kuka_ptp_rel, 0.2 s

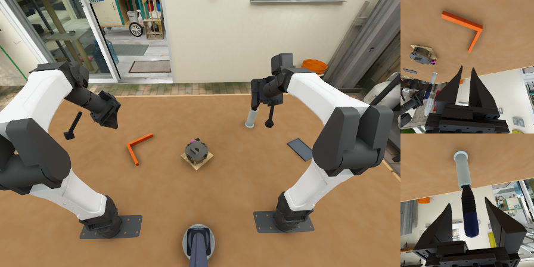R joints 2 4 95 37 89 0, 484 -286 939, 68 3 -73, -4 100 1, 73. L joints -12 0 91 74 64 -59, 372 322 944, 32 -39 -86, 78 63 1, 21. Camera -82 -2 1403, 66 -2 -75, -3 -100 0

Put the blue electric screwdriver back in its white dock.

R: PTP_REL {A1 0.00, A2 -3.99, A3 3.67, A4 0.16, A5 0.00, A6 0.00}
